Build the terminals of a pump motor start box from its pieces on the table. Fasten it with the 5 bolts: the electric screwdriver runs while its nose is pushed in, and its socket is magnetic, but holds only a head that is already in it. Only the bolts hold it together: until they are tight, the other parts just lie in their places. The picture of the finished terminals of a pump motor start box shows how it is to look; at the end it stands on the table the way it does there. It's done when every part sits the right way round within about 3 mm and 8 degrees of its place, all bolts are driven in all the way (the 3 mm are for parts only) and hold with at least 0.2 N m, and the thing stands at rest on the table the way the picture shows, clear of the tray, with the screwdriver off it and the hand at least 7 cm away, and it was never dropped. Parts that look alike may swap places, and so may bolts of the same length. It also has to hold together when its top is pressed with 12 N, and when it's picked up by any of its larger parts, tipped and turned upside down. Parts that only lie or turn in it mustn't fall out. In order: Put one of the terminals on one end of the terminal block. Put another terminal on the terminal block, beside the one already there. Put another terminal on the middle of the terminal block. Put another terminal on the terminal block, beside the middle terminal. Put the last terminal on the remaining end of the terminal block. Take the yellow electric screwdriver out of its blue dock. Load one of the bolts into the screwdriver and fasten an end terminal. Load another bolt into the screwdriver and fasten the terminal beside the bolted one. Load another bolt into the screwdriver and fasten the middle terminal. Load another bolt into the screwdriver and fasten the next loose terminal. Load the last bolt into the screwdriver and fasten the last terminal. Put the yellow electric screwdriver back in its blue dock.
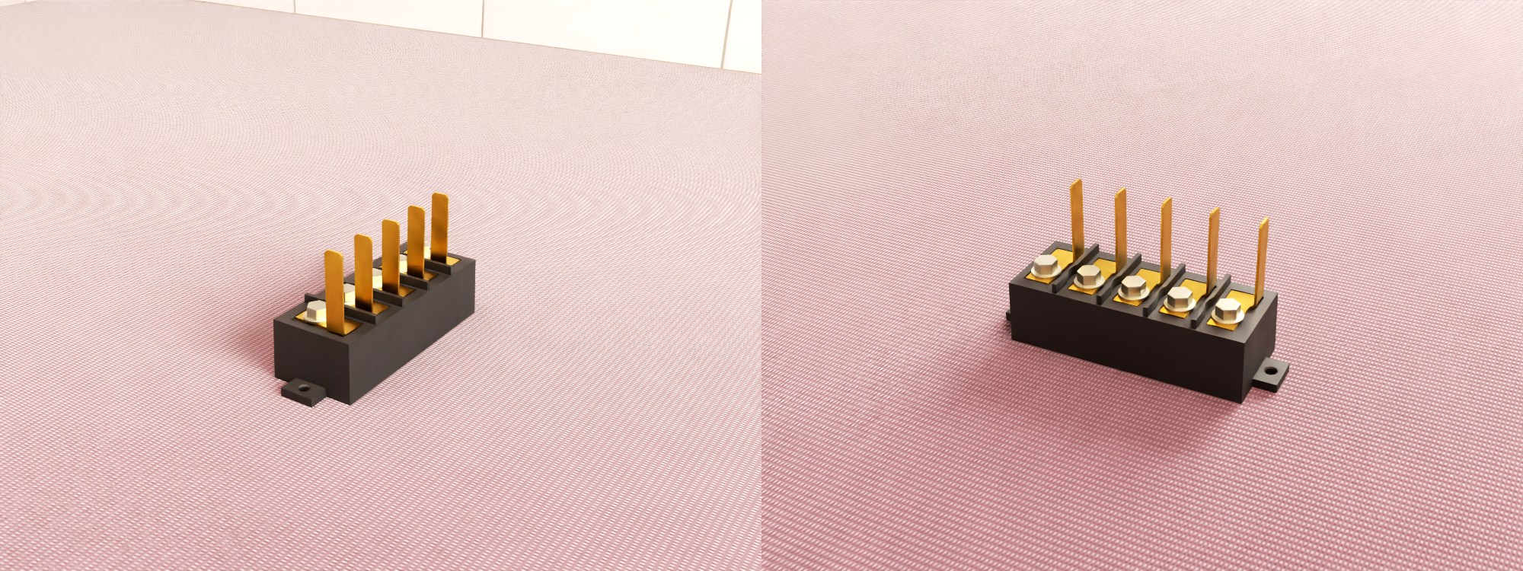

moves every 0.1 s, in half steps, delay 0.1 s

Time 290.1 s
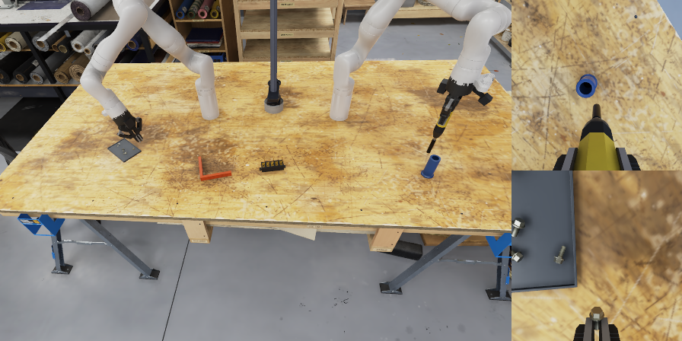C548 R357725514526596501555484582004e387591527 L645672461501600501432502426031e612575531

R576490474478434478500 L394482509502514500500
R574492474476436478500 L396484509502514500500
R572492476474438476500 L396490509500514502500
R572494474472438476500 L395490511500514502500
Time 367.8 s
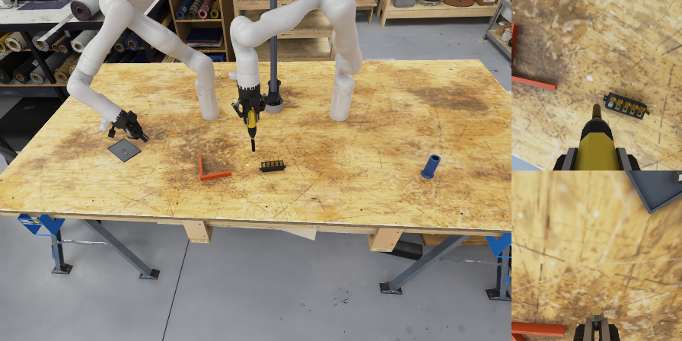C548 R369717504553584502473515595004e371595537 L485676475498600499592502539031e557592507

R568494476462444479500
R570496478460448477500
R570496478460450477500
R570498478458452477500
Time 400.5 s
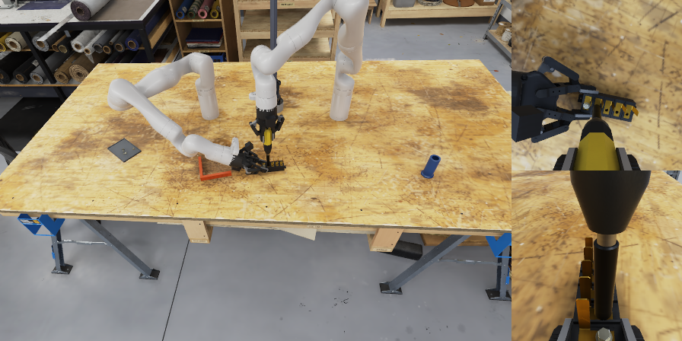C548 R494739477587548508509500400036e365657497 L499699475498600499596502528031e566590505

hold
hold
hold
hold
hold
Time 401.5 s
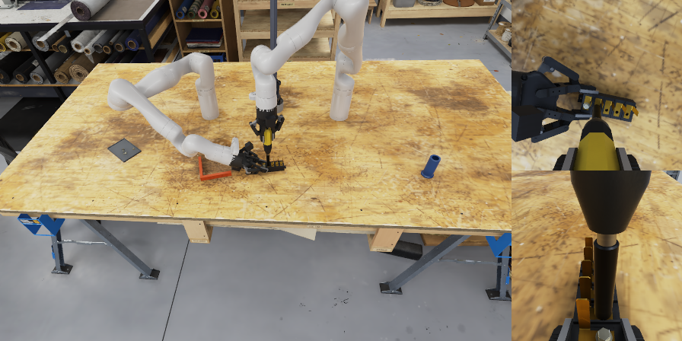C548 R494739477587548508509500400036e365657497 L499699475498600499596502528031e566590505

hold
hold
hold
hold
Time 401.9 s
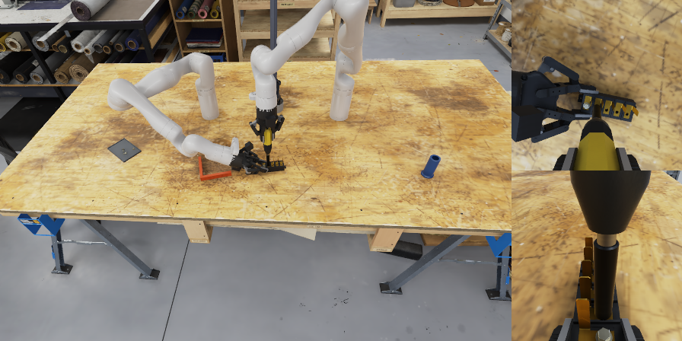C548 R494739477587548508509500400036e365657497 L499699475498600499596502528031e566590505

hold
hold
hold
hold
hold
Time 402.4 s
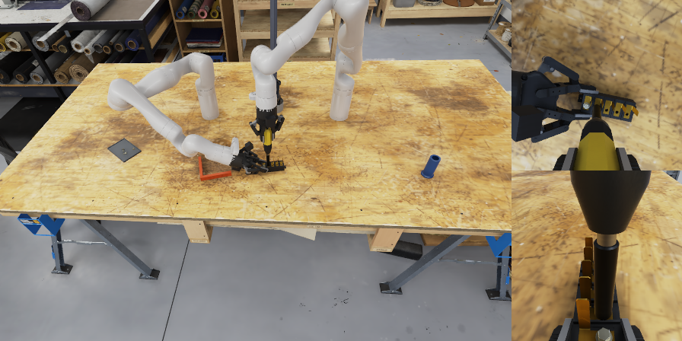C548 R494739477587548508509500400036e365657497 L499699475498600499596502528031e566590505

hold
hold
hold
hold
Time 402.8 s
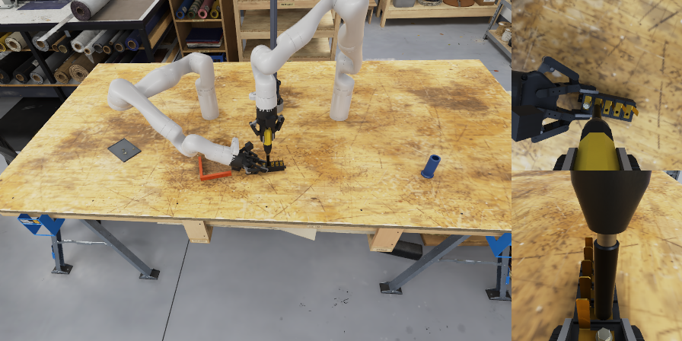C548 R494739477587548508509500400036e365657497 L499699475498600499596502528031e566590505

hold
hold
hold
hold
hold
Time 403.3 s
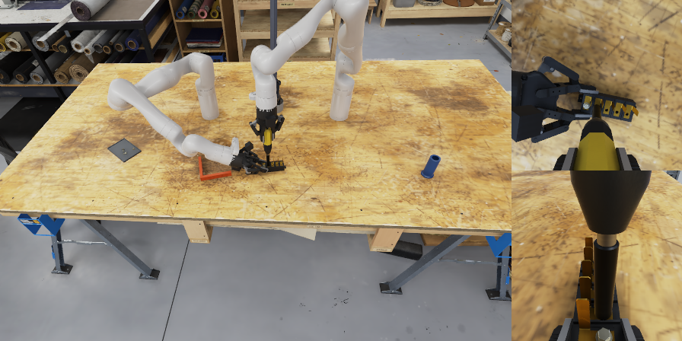C548 R494739477587548508509500400036e365657497 L499699475498600499596503528031e566590505

hold
hold
hold
hold
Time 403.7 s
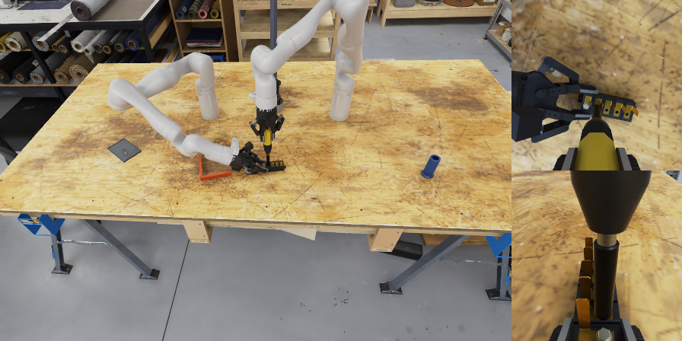C548 R494739477587548508509500400036e365657497 L499699475498600499596503528031e566590505

hold
hold
hold
hold
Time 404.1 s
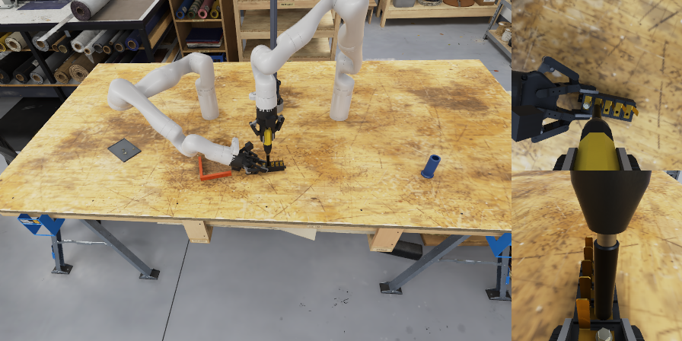C548 R494739477587548508509500400036e365657497 L499699475498600499596503528031e566590505

L502510502
L502506502
L500502500
L498498500502500498500
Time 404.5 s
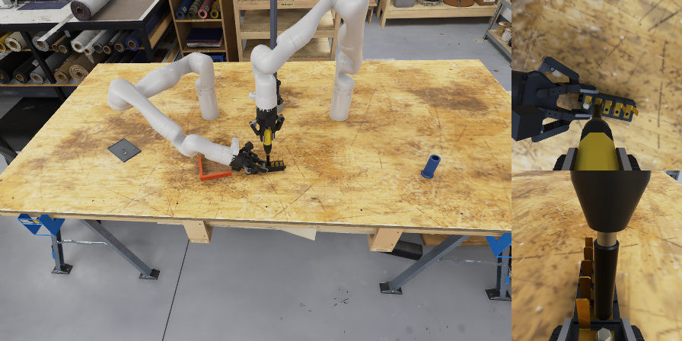C548 R494739477587548508509500400036e365657497 L499698475498600499596502528031e566590505

L498496500
L498494502500500498500
L498490500
L498486500
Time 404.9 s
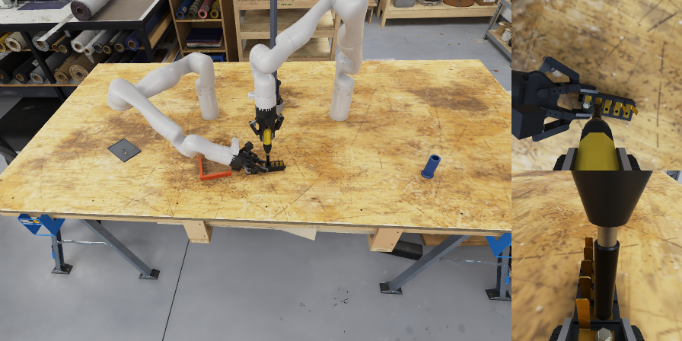C548 R494739477588547508509500400036e364658497 L499698475499600499596501528031e565591505

L498482500
L500488500
L500494500
hold
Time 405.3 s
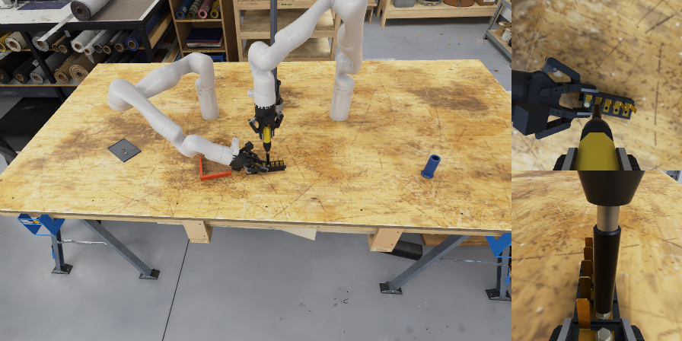C548 R494739477588548508509500400036e365657497 L499695475499600499596501528031e565590505

hold
hold
hold
hold
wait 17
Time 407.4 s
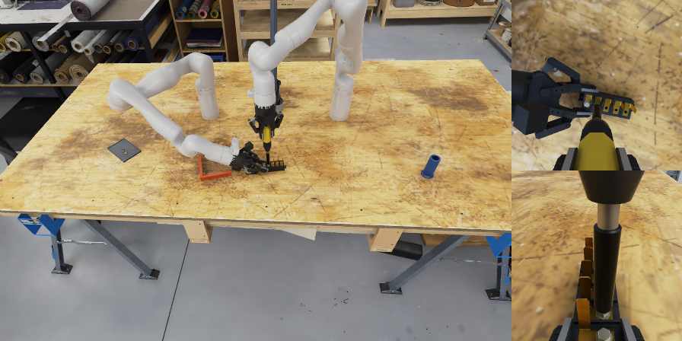C548 R494739477588548508509500400036e365657497 L499695475499600499596501528031e565590505

hold
hold
hold
hold
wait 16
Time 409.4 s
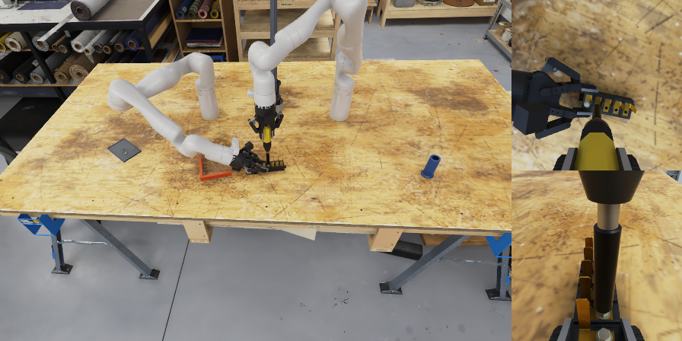C548 R494739477588548508509500400036e365657497 L499695475499600499596501528031e565590505

hold
hold
hold
hold
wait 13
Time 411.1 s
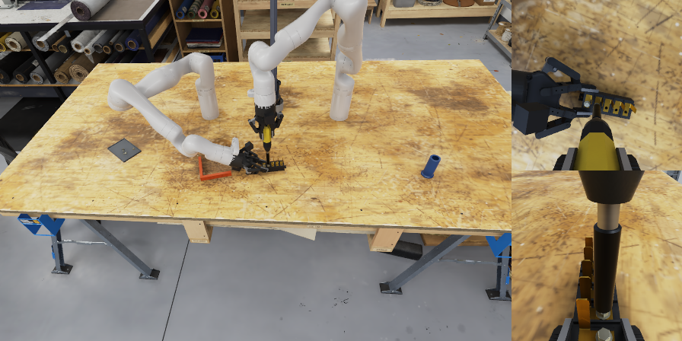C548 R494739477588548508509500400036e365657497 L499695475499600499596501528031e565590505

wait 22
L500494500
R500504500500500500505 L500486500
L500474500
L500464500
L500464500
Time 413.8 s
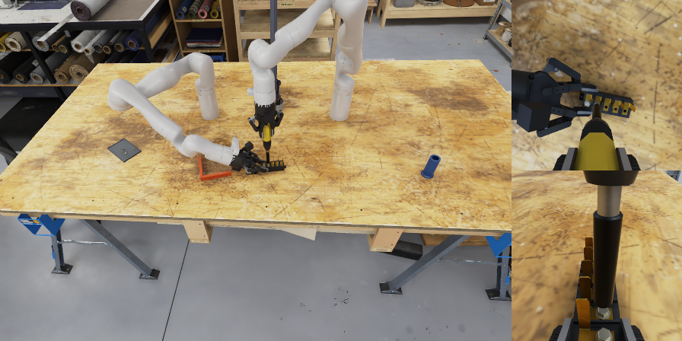C548 R494739477587548508509500400036e365657497 L499692475499600499596501528031e566589507

R498504500502500500518 L500472500500500498500
L500484500
R500500500
R500498500
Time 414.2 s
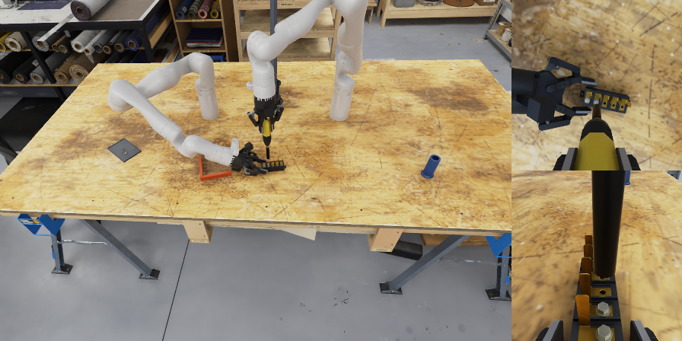C548 R494740477587548509509501400054e365658497 L499687475500600499596500528031e566589507

hold
R496494500
R488490499
R474480498
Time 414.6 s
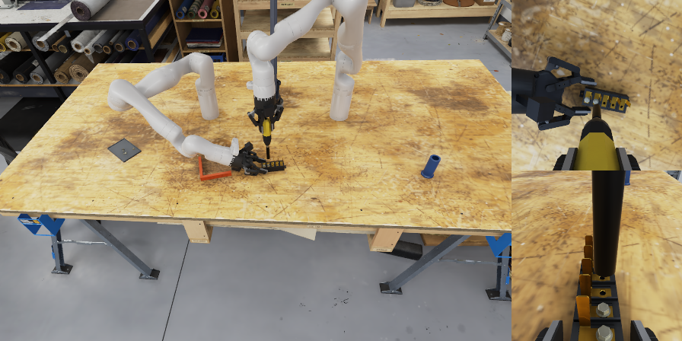C548 R493739477588548509509501400054e364657498 L499687475500600499596500528031e566589507

R458470497
R442464499498500504500
R428466504499500508460
R417470513497500512460e476416552
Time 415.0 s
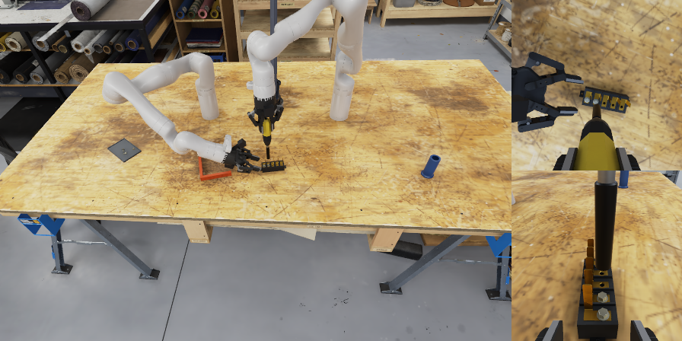C548 R482732477586550508509501400054e358647505 L499687475500600499596500528031e566589507

R403472520497498516460
R396474523498498520468
R393478521498498520500
R394482523498498520500
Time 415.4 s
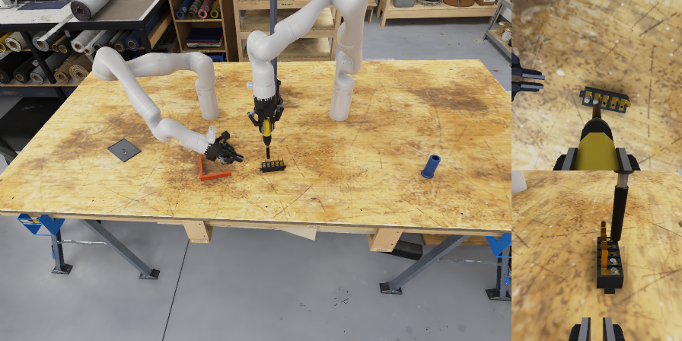C548 R463727481580560507509499400010e354628519 L499687475500600499596500528031e566589507

R394488525498498522500
R392492525498498522500
R392494525500498522500
R390496525498498522500
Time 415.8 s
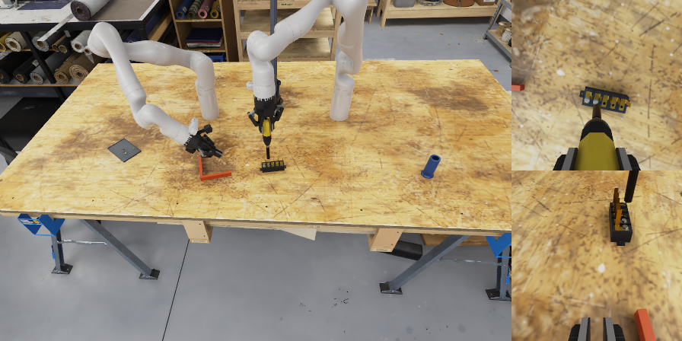C548 R441725486570571506510499401011e354614533 L499687475500600499596500528031e566589507

R392494525498498522500
R390494525498498522500
R391492521498498522500
R391496521498498522500
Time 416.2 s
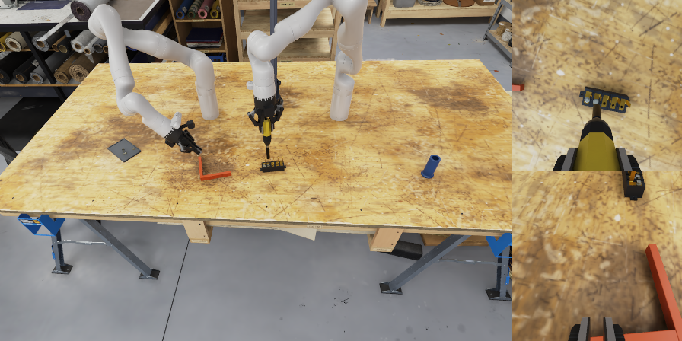C548 R418723491558581505511499401011e355604545 L499687475500600499596500528031e566589507

R389498521500498522500
R387500521500498522500
R389502521498498522500
R390504523498498522500
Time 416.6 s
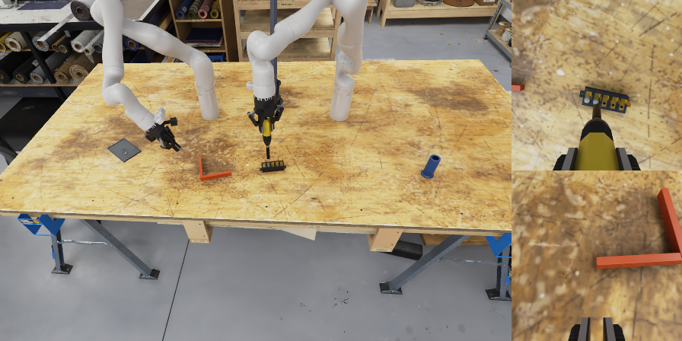C548 R396723496545589505512499401011e357599553 L499687475500600499596500528031e566589507

R389502521498498522500
R392502523498498524500
R392502523498498524500
R392506525500498522500
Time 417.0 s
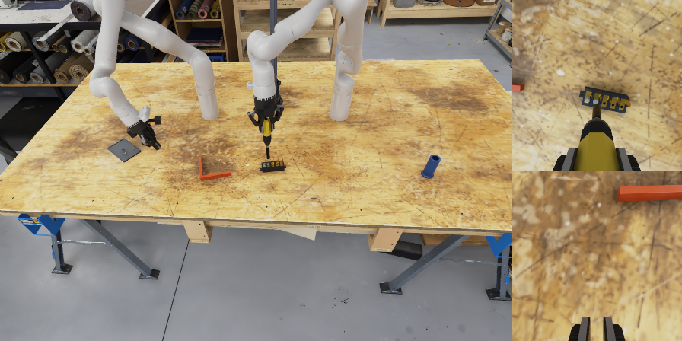C548 R373723501530595503514499401011e359596559 L499687475500600499596500528031e566589507

R390510525500498522500
R390514525498500522500
R392516525498500522500
R398518523498498522500
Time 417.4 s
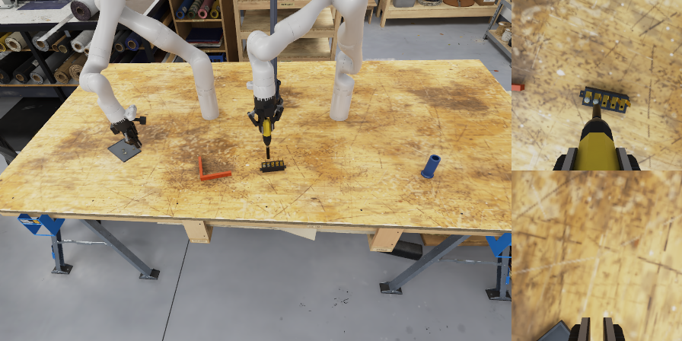C548 R350725506516599502514500401011e357596562 L499687475500600499596500528031e566589507

R403518522498498520500
R421514517499498516500
R445508511499500512500
R474504504
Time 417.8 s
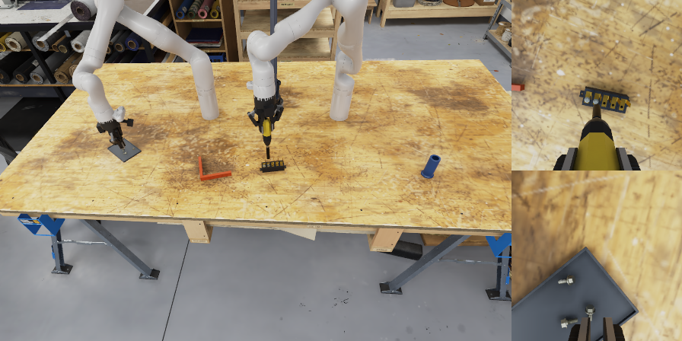C548 R331729510503600501516501401011e355598564 L499687475500600499596500528031e566589507

R490502503500500504500
hold
R502500498
hold
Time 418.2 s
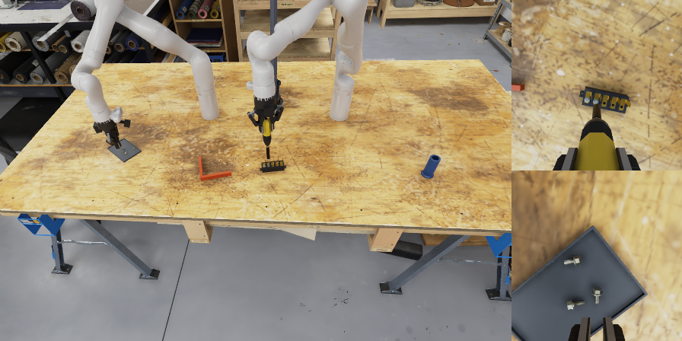C548 R329729511501600501516501401011e356597563 L499687475500600499596500528031e566589507

hold
R500500500
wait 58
R500504500500502500500
R498516500500504500500
R498528500500506500500
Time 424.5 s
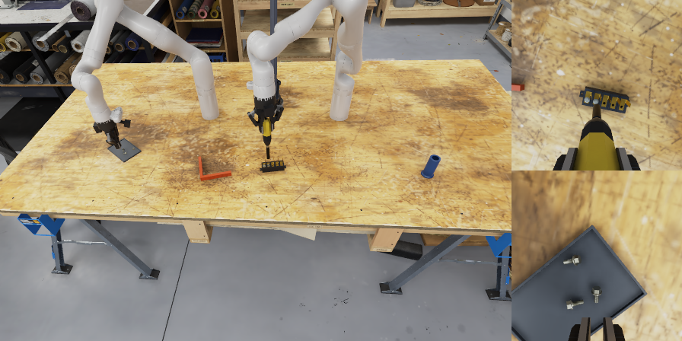C548 R329729511501600501515501401010e355598563 L499687475500600499596500528031e566589507

R500534500
R502530498500502500500
R504524502
R502514500
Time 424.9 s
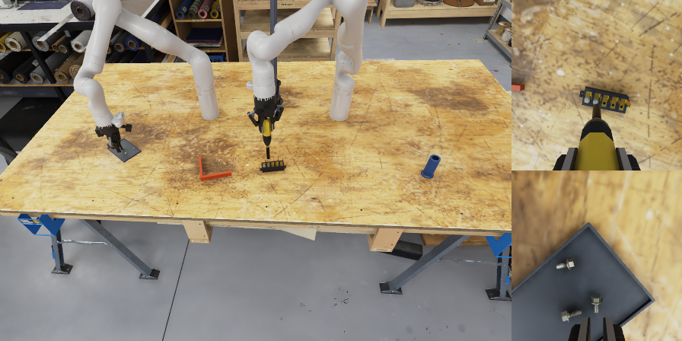C548 R329736511501600502512501401011e353601560 L499687475500600499596500528031e566589507

R504510500
R506508500
R508504499
R510500499
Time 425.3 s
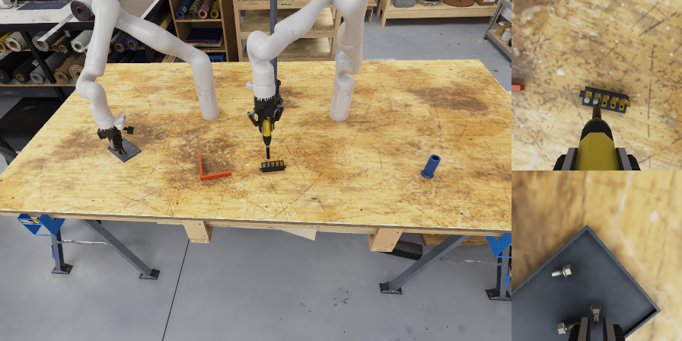C548 R330738511501600502512501401011e352601560 L499687475500600499596500528031e566589507

R514500497
R516500497
R518500497
R512498497
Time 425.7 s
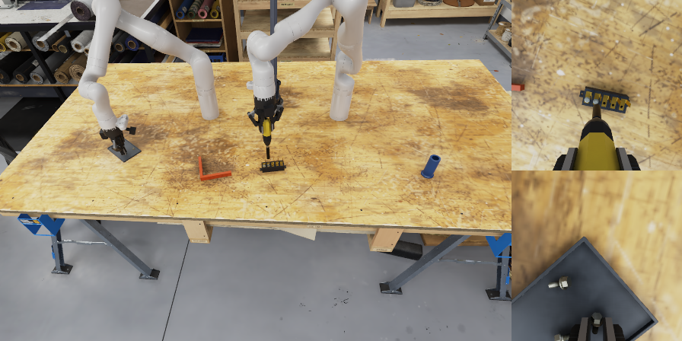C548 R333738510501600502512502401010e354600559 L499687475500600499596500528031e566589507

R504496498
R498494500
R496494500
R496496500
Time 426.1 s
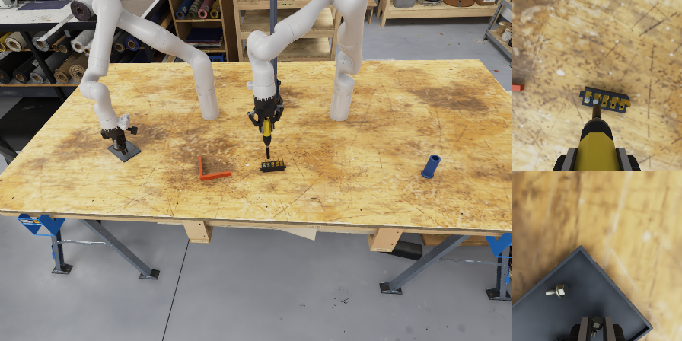C548 R334737510501600502512502401011e354600559 L499687475500600499596500528031e566589507

hold
hold
hold
hold
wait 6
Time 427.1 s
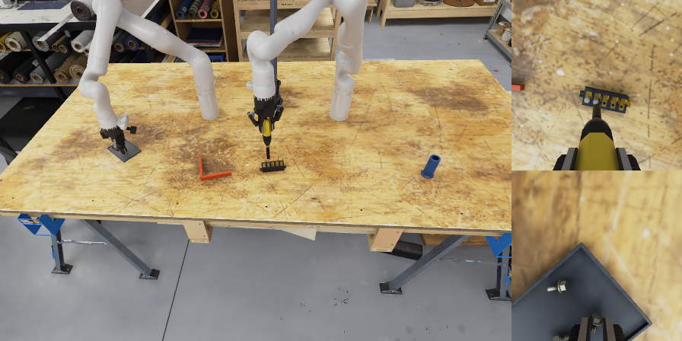C548 R334737510501600502512501401011e354600559 L499687475500600499596500528031e566589507

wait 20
R500496500
R500492500
R498482500500504500500
R500476502500510500500
R500472502500516500500
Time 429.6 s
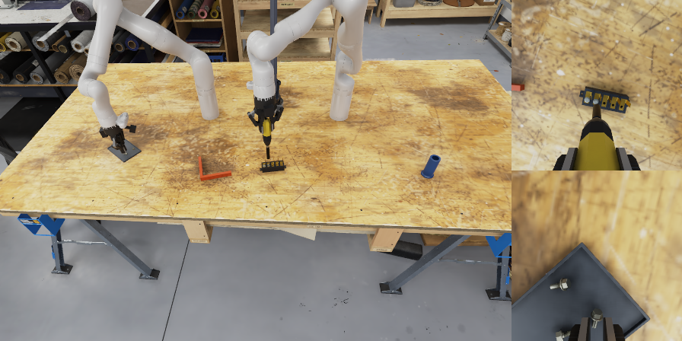C548 R333734510501600502509501400010e356598560 L499687475500600499596500528031e566589507

R502472504500520500500
R499478506500518500500
R500484506500514500500
hold
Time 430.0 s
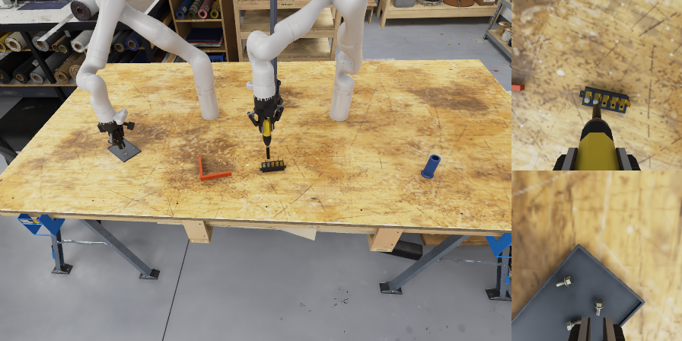C548 R334729511501600501496501400011e359595561 L499687475500600499596500528031e566589507

R500496500
hold
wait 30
R498504500500502500500
R492512499500504500500
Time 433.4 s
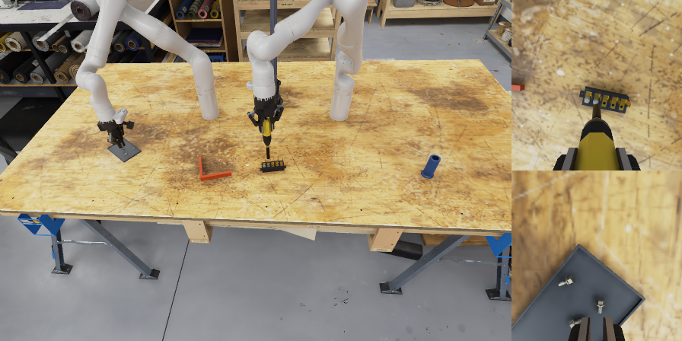C548 R334729511501600501496501400011e359595561 L499687475500600499596500528031e566589507

R486520497500506500500
R484528497500508500500
R486530497500506500500
R494528499500504500500
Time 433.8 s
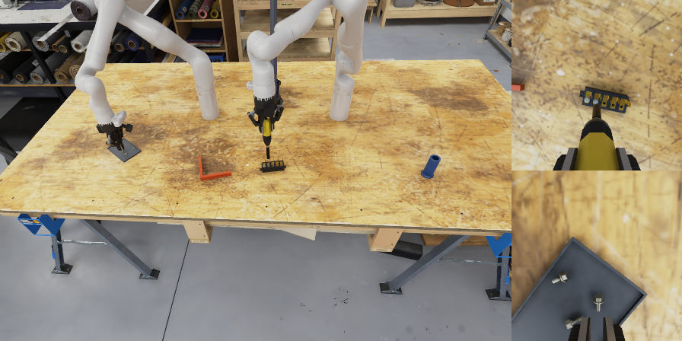C548 R331733510501600501491501400010e356598559 L499687475500600499596500528031e566589507

R498520498
R502516500
R504512502
R504506500
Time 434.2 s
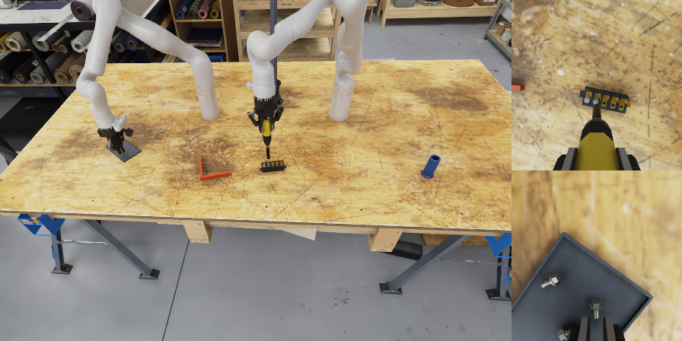C548 R330738510501600501490502401011e354600557 L499687475500600499596500528031e566589507

R506504498
R510502497
R512500497
R512498495
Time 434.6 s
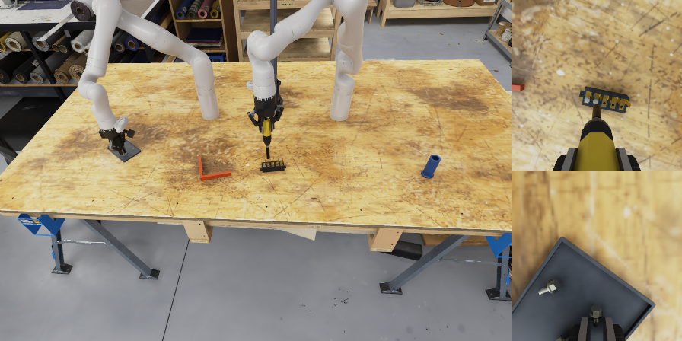C548 R332738510501600501490501401010e355600557 L499687475500600499596500528031e566589507

R508498495
R502498498
R496496500
R494494500
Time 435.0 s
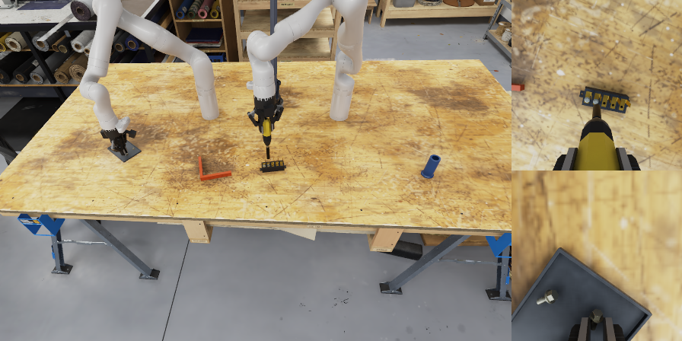C548 R333738509501600501490501401010e356599556 L499687475500600499596500528031e566589507

hold
hold
R500500500
hold
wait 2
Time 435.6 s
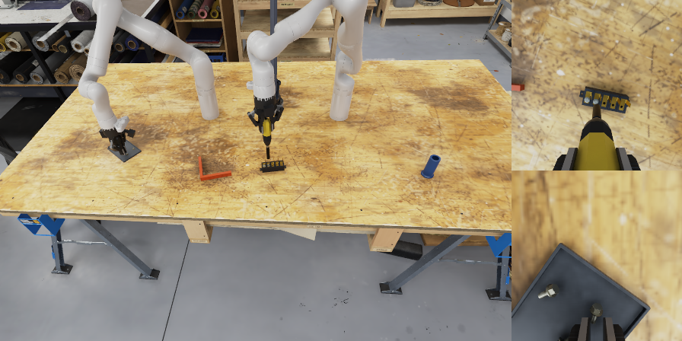C548 R333737509501600501490501401010e356599557 L499687475500600499596500528031e566589507

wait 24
R500500500500504500500
R498500502500510500500
R496500504500518500500
R495502506500528500500
R496504504500530500500
